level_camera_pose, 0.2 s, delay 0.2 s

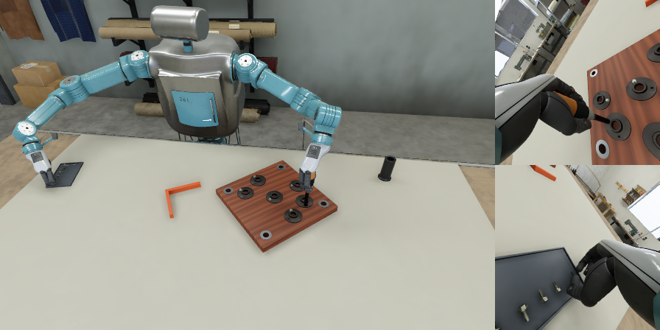R -784 783 880, 6 99 -9, 54 -11 -83, 2, tips 18 34 107, 18 59 108, 7 44 74. L 173 662 707, 7 100 -6, 51 2 86, 20, tips 15 -22 125, 24 -59 126, 6 -55 126. Base. Camera 1550, -2 63 78, 100 3 0
R304696470506599491554489417002t500500500i500500500m500500500 L543665427507600494551502586020t500500500i500500500m500500500 B500500500

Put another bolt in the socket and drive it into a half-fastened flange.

R304698470t499501500 L543665427507600494551501586005t501485497i498512496m500503499
